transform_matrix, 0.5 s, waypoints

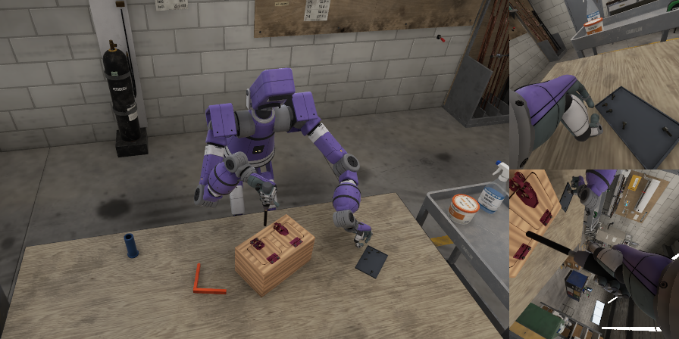R 568 -122 376, 93 -16 -32, 15 99 -6, 0, tips 65 96 78, 21 30 73, 6 27 62, -11 24 58. L 570 343 36, 25 12 -96, 39 -92 -1, 7, tips 18 -31 107, 18 -63 108, 7 -44 74, -10 -41 66. Base. Camera 1486 -469 1386, -73 23 -64, 27 96 3
right matrix: -0.329 0.147 0.933 0.568 -0.012 0.987 -0.160 -0.122 -0.944 -0.064 -0.323 0.376; gripper: 0.000; thumb: 0.065 0.096 0.078; index: 0.021 0.030 0.073; middle: 0.006 0.027 0.062; ring: -0.011 0.024 0.058
left matrix: 0.886 0.392 0.248 0.570 0.374 -0.920 0.120 0.343 0.276 -0.014 -0.961 0.036; gripper: 0.007; thumb: 0.018 -0.031 0.107; index: 0.018 -0.063 0.108; middle: 0.007 -0.044 0.074; ring: -0.010 -0.041 0.066
base: 0.000 0.000 0.000

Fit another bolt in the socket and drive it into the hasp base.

right matrix: -0.332 0.131 0.934 0.567 -0.018 0.989 -0.145 -0.123 -0.943 -0.065 -0.326 0.377; thumb: 0.065 0.095 0.080; index: 0.021 0.029 0.068; middle: 0.005 0.029 0.059; ring: -0.011 0.026 0.053
left matrix: 0.885 0.392 0.249 0.582 0.374 -0.920 0.119 0.352 0.276 -0.013 -0.961 0.025; gripper: 0.008; middle: 0.006 -0.044 0.073
base: 0.000 0.000 -0.001
